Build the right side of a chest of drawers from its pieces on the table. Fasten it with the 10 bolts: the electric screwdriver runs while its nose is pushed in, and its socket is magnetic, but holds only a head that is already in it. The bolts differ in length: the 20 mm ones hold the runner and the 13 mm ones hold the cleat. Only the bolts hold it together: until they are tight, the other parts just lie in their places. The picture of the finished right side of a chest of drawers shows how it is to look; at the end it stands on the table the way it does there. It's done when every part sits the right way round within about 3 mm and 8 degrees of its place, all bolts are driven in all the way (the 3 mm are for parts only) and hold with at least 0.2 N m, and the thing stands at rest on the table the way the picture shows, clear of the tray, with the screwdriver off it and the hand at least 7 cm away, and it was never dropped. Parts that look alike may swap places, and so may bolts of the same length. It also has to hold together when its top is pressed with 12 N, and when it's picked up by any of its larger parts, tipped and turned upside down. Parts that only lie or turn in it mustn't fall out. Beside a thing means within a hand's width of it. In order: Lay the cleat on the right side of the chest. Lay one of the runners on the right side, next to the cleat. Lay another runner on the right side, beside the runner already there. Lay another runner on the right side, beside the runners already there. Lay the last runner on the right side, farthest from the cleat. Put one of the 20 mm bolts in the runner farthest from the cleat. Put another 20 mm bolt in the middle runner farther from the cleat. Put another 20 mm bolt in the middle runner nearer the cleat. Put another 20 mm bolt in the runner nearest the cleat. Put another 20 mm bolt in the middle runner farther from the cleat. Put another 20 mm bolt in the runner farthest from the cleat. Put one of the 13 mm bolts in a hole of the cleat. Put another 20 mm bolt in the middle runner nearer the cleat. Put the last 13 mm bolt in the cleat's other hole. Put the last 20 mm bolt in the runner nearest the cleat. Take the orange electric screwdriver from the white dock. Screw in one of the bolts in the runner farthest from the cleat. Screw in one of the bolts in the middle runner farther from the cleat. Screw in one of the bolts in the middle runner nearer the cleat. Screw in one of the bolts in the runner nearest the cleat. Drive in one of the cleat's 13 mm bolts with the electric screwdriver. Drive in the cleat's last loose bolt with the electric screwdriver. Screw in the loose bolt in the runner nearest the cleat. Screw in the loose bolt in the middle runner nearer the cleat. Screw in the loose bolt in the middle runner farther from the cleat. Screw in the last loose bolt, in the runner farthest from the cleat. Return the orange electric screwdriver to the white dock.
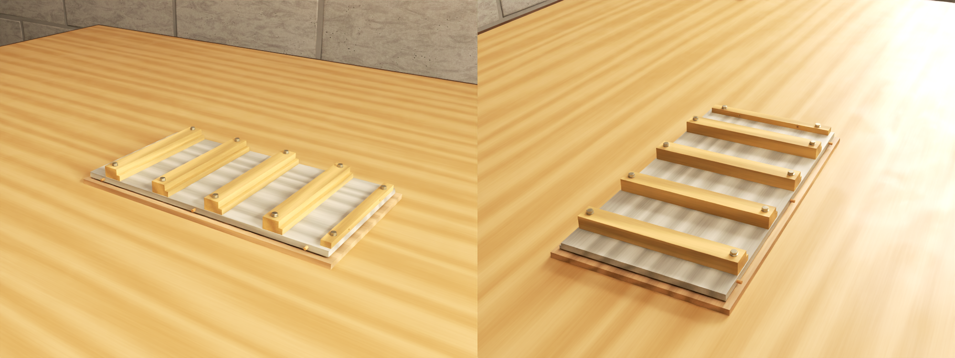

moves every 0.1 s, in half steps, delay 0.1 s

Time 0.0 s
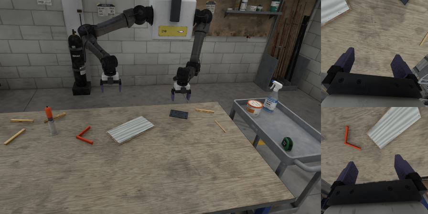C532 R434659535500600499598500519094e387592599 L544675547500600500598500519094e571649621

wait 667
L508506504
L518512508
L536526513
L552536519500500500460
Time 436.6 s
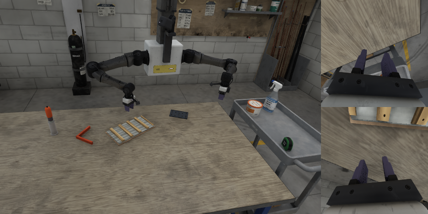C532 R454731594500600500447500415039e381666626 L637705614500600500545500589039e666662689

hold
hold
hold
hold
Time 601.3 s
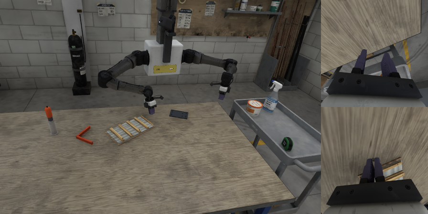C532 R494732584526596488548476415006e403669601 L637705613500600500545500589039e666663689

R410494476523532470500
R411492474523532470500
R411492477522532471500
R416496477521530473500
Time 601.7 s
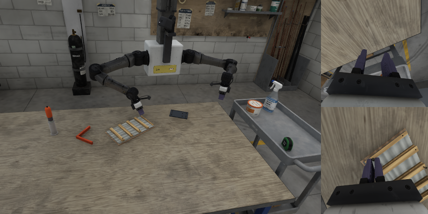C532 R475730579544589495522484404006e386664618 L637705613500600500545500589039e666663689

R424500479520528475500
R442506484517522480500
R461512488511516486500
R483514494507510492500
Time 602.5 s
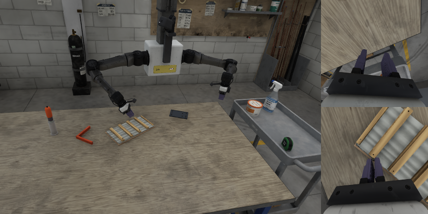C532 R461733575558582497501495400006e380663628 L637705613500600500545500589039e666663689

hold
hold
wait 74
R504502500
R512504500502500501500
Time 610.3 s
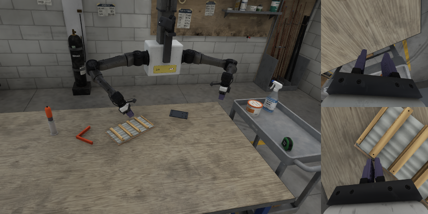C532 R461733575558582497501495400006e380663628 L637705613500600500545500589039e666663689

R517506499
R517506499
R512506500
R507504500499500502500
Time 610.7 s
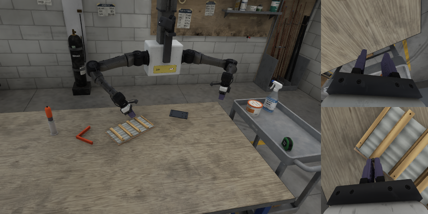C532 R464734575557582497501496400006e381664625 L637705613500600500545500589039e666663689

R504504500
R502506501
hold
R500504500
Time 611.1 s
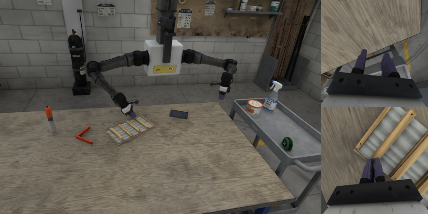C532 R465735575557582497501496400006e382664625 L637705613500600500545500589039e666663689

R502500501
R502500501
R502500501
R503500499
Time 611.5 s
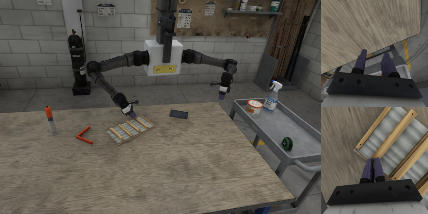C532 R465735575557582497501496400006e382664624 L637705613500600500545500589039e666663689

R504500500
hold
R503502502501500491500
R500504500500500484500
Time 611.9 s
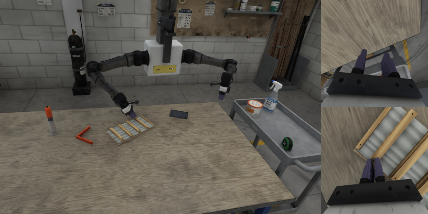C532 R465735575558581497501496400006e382665625 L637705613500600500545500589039e666663689

R498504499499500486500
hold
R500500500499500497500
hold
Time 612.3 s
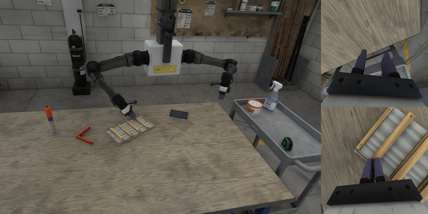C532 R465736575564577497501495400006e381665626 L637705613500600500545500589039e666663689

hold
hold
hold
hold
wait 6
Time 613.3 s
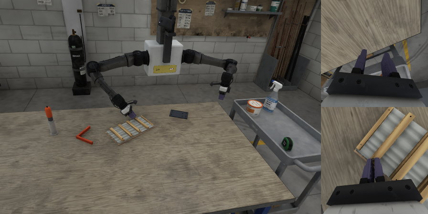C532 R465736575564577497501495400006e381665626 L637705613500600500545500589039e666663689

hold
hold
hold
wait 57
R500500500500500496500
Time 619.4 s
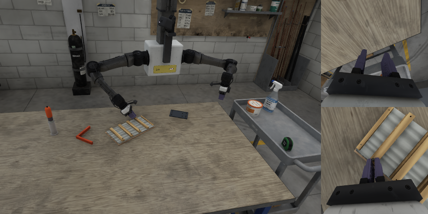C532 R465736575564577497501495400006e381665626 L637705613500600500545500589039e666663689

R500500500499500490500
R500502500499500486500
R500504500500500484500
R500504500500500484500
